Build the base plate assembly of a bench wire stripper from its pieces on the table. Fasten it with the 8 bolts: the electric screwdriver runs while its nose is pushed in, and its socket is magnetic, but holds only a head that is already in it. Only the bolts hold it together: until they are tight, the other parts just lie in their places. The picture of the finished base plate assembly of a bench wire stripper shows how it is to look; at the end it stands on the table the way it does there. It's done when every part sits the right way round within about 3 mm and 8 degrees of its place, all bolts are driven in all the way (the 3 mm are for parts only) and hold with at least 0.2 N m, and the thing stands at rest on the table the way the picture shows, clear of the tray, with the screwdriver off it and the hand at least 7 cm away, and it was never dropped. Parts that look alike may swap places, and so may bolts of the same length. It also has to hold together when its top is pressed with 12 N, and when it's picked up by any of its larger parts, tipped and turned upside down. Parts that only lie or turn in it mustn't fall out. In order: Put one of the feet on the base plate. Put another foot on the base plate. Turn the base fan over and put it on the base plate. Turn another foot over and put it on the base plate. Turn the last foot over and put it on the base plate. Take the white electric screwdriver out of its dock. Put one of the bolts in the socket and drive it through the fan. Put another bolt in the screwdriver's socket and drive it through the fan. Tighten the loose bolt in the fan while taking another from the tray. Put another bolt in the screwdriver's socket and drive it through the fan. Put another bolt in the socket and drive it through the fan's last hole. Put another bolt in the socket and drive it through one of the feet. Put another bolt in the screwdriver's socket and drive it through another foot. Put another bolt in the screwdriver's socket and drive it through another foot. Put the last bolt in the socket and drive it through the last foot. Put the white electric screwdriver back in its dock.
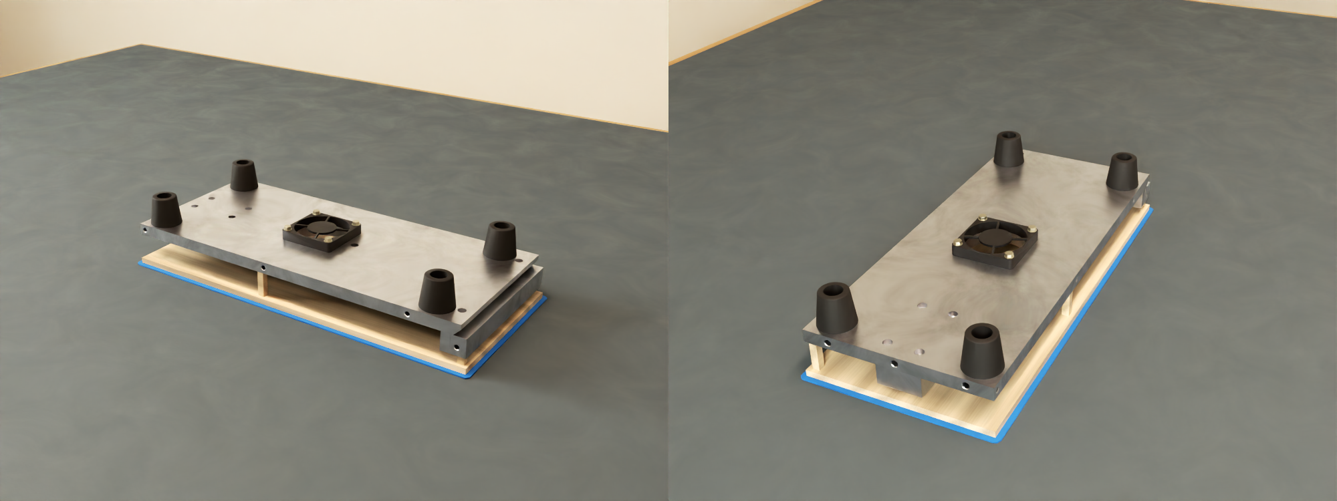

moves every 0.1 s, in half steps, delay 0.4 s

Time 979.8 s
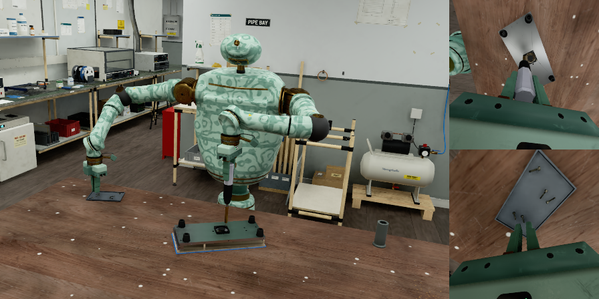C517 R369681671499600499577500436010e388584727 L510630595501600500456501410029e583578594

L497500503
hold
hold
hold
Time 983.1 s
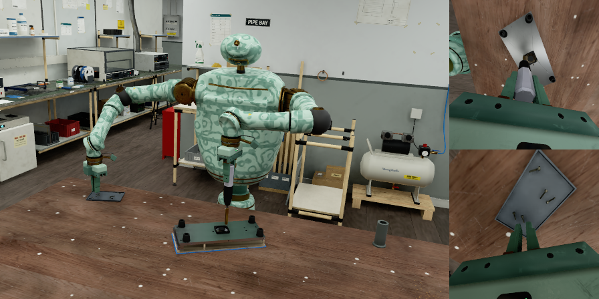C517 R369681671499600499577500436010e388584727 L511631596501600500456500410029e583572593

hold
hold
hold
hold
hold
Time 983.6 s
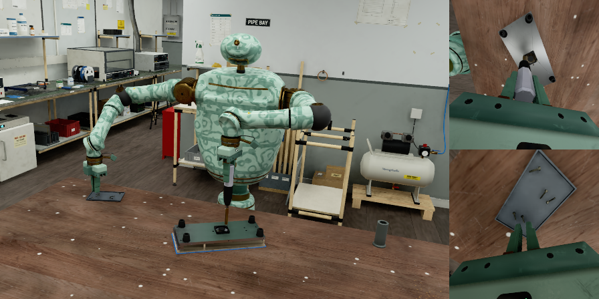C517 R369681671499600499577500436010e388584728 L510631596501600500456500410029e582569593

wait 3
L502500500
L502506500
L502508500
hold
hold
L500506500
hold
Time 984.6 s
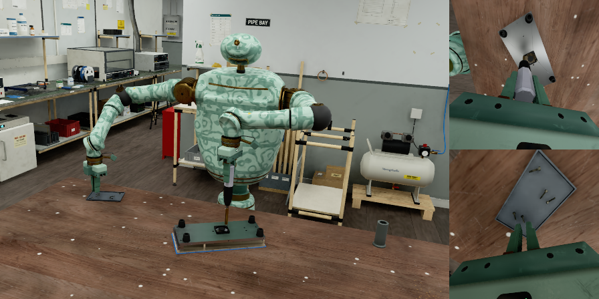C517 R369681671499600499577500436010e388584728 L511632596500600500456500410029e583569593

hold
L502506501
hold
L502506500
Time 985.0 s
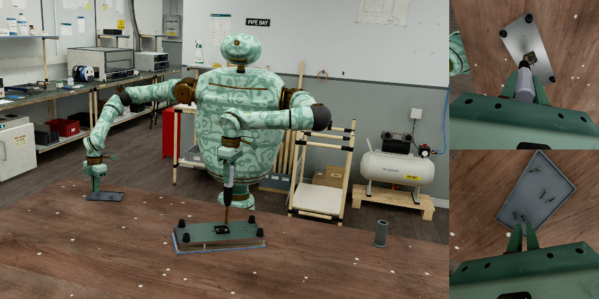C517 R369681671499600499577500436010e388584728 L511632596501600500456500410029e583569593

L500506500
hold
hold
hold
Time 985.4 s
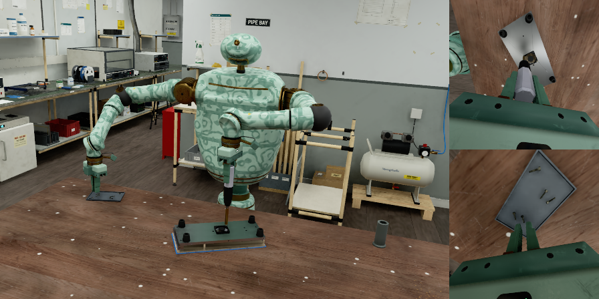C517 R369681671499600499577500436010e388584728 L511632596500600500456500410029e583569593

L502506500e498490500
hold
hold
L500508502
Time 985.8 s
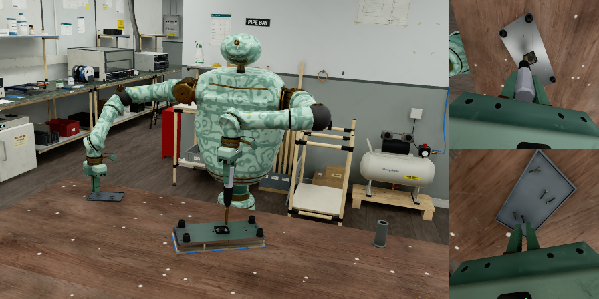C517 R369681671499600499577500436010e388584727 L511632596501600500456500410029e582569593

hold
L502506500
hold
L502506500
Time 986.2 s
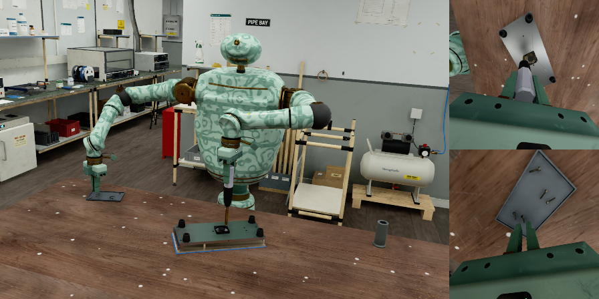C517 R369681671499600499577500436010e388584728 L511632596501600500456500410029e582568593

hold
hold
L500508500
hold
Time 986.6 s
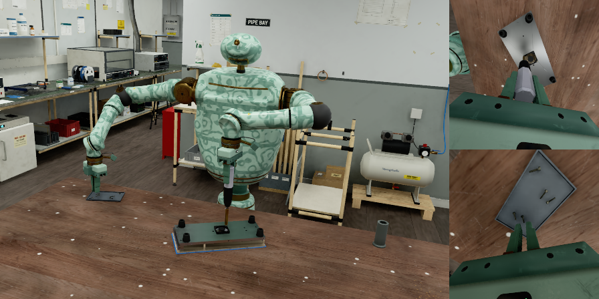C517 R369681671499600499577500436010e388584728 L511632596500600500456500410029e582568593

hold
hold
hold
hold
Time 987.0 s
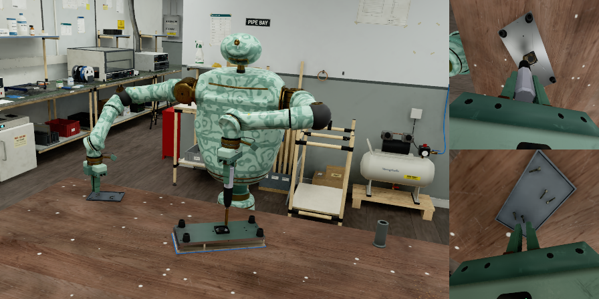C517 R369681671499600499577500436010e388584728 L511633596501600500456500410029e582568593

R502502500
R502506500
R502510500
R500510500 L502508500
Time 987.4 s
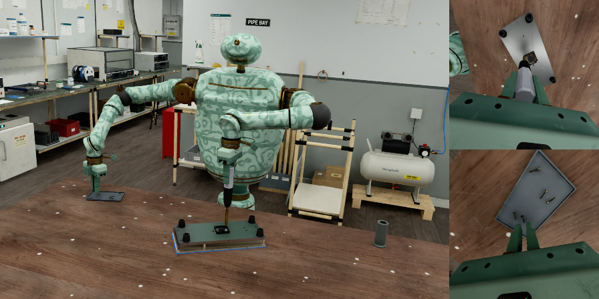C517 R369681671499600499577500436010e388584728 L511633596501600500456500410029e582568593

R500510502
R502510501
R502512501
R500510502
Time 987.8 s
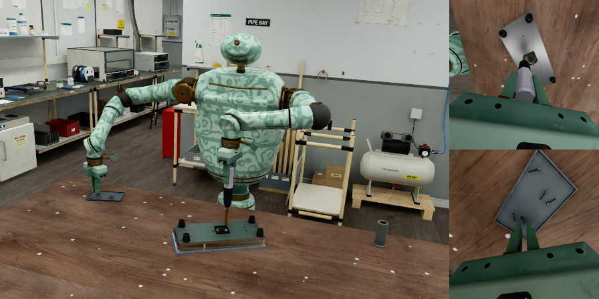C517 R369682671499600499577500436010e388586728 L511633596501600500456500410029e582568593

R500510500
R502510500
R502508500
R500504502
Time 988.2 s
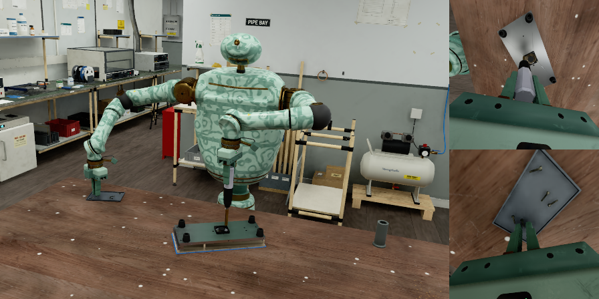C517 R369685671499600499577500436010e389588728 L511633596501600500456500410029e582568593

R498504500
R500504500 L500508500
R500500500 L500508500
hold
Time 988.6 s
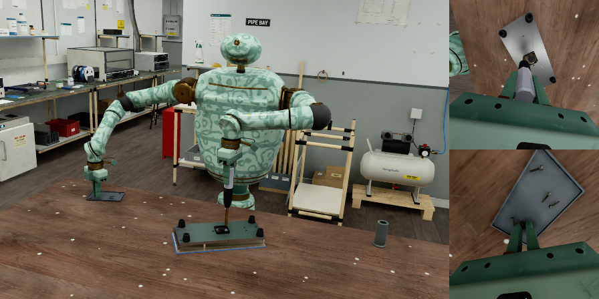C517 R369687671499600499577500436010e389590728 L511633596501600500456500410029e582568593

hold
hold
hold
hold
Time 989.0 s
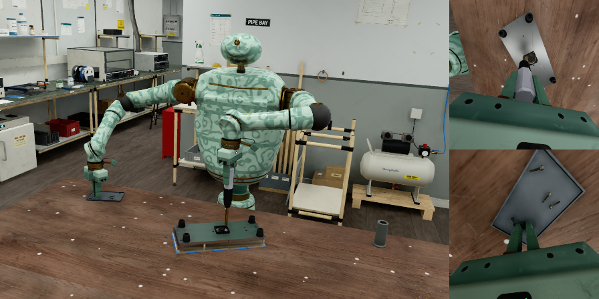C517 R369687671499600499577500436010e389590728 L511633596501600500456500410029e582569593

hold
hold
hold
hold
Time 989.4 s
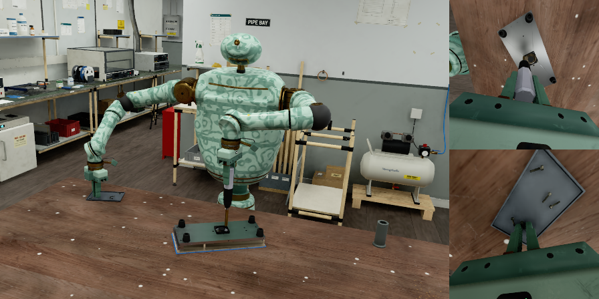C517 R369687671499600499577500436010e389590728 L511633596501600500456500410029e582569593

R500500500500500500490 L502508500
hold
hold
R500502500
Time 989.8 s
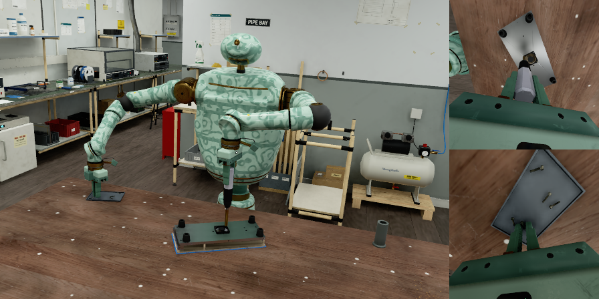C517 R369687671499600499577500436010e389590728 L511633596501600500456500410029e582569593

hold
hold
hold
hold
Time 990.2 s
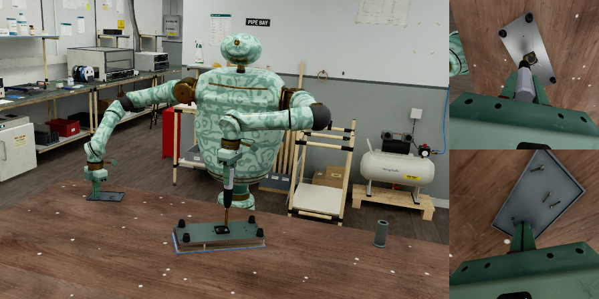C517 R369687671499600499577500436002e389590728 L511634596501600500456500410029e582569593

hold
hold
hold
hold
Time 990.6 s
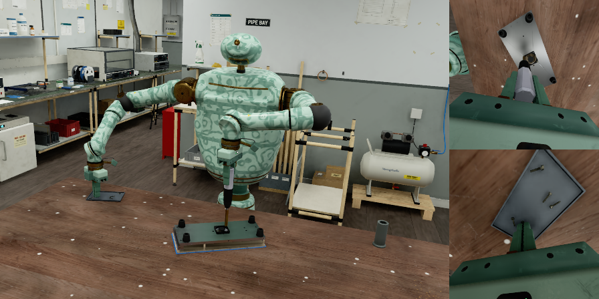C517 R369687671499600499577500436002e389590728 L511634596500600500456500410029e582569593

hold
hold
hold
hold
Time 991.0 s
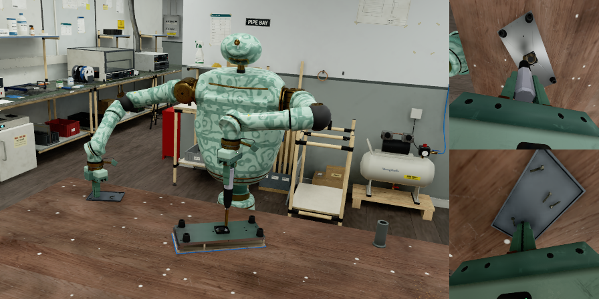C517 R369687671499600499577500436002e389590728 L511634596500600500456500410029e582569593

hold
hold
L500504500
L500502500
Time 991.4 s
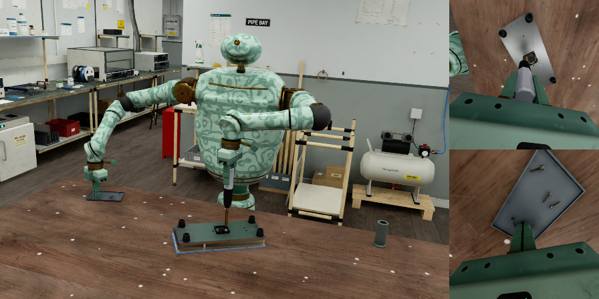C517 R369687671499600499577500436002e389590728 L511634596500600500456500410029e582569593

L500496498
L499490496
L493484489
L487476479
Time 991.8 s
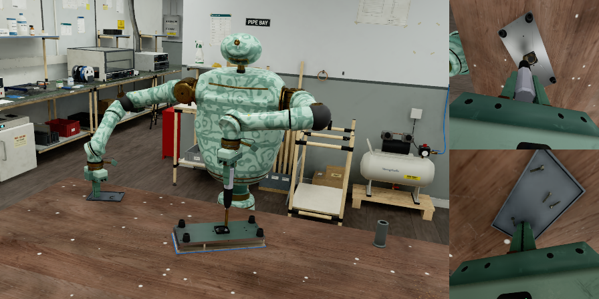C517 R369687671499600499577500436002e389590728 L511633596501600500456500410029e582569593

L477476464
L476484459
L476492461
L480498468
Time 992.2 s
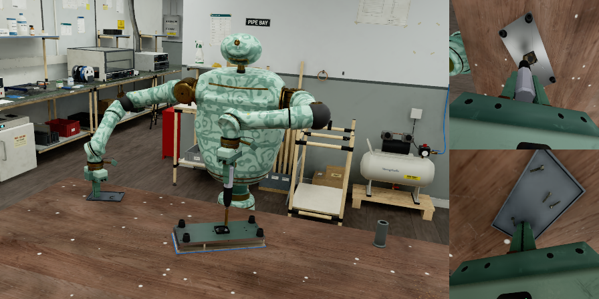C517 R369687671499600499577500436002e389590728 L510631594501600501456501410029e582568593

L487500479
L491500488
hold
hold
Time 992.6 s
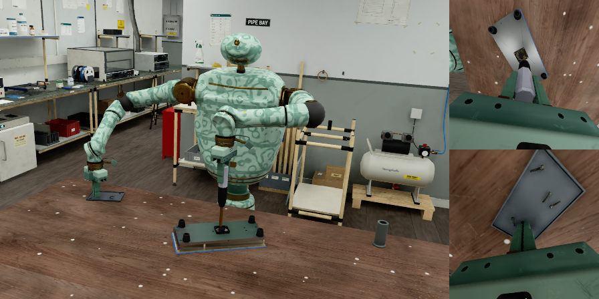C517 R369687671499600499577500436002e389590728 L505629586501600500456500410029e577567593

L500498500
hold
hold
hold
hold
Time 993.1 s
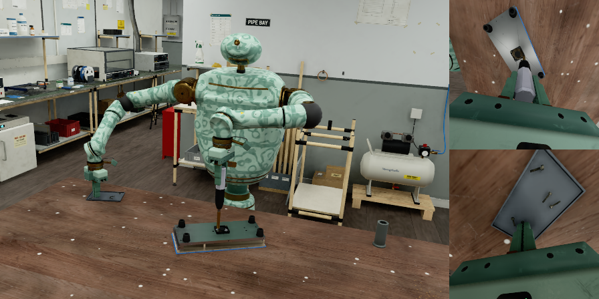C517 R369687671499600499577500436002e389590728 L503629583501600500456500410029e575567593

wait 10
L500500502
L500508502
L500516500
L500516500
L500514500
hold
L502508500
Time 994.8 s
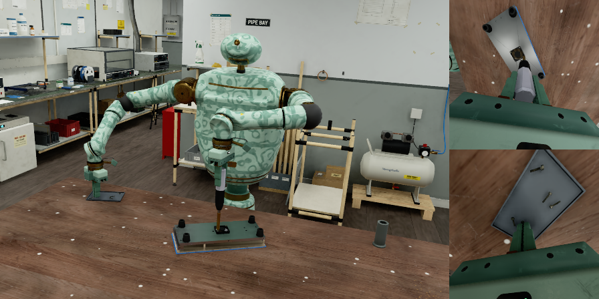C517 R369687671499600499577500436002e389590728 L503631583501600500456500410029e575568593

L502506501
L503506503
L501506504
L499506502
